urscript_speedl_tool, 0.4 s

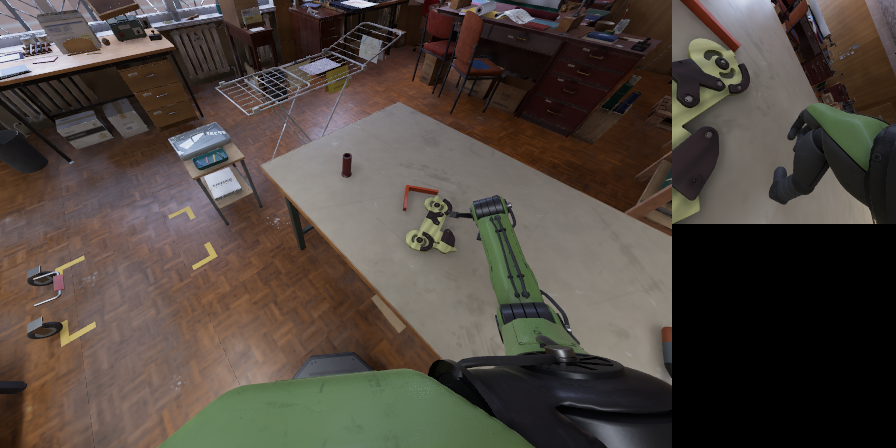R 500 633 435, 32 93 -17, 52 -3 85, 30, tips 16 16 107, 16 78 107, 6 44 74, -10 41 66. Base. Head -5 54. Camera 1448, 0 81 59, 100 0 0

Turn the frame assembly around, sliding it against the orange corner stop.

speedl(in_tool([0.155, 0.018, -0.026, 0.02, 0.36, 0.07]), a=5)
rq_move(176)
set_thumb([0.000, 0.000, 0.000])
set_index([0.000, 0.000, 0.000])
set_middle([0.000, 0.000, 0.000])
set_ring([0.000, 0.000, 0.000])
set_base([0.000, 0.000, 0.000])
set_head([0.00, 0.00])
